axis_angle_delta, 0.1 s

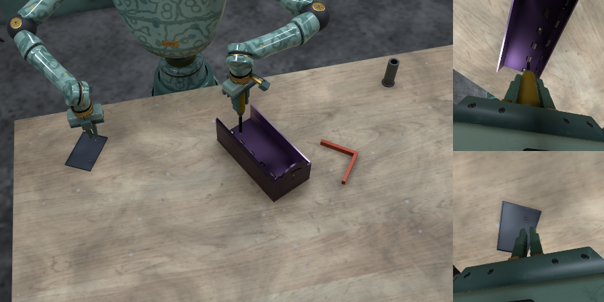R 455 -247 66, -1 3 -100, -24 97 3, 7. L 440 260 224, 1 0 -100, 73 -68 1, 30. Base. Camera 1626 325 1621, -58 -6 -81, -6 100 -3

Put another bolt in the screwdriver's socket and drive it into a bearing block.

right position: 0.0 -0.2 -1.4; rotation: -0.73 -0.36 0.58 1.8; gripper: 0.9
left position: 0.0 0.0 -2.9; rotation: -0.40 -0.35 0.85 0.2; gripper: 0.0
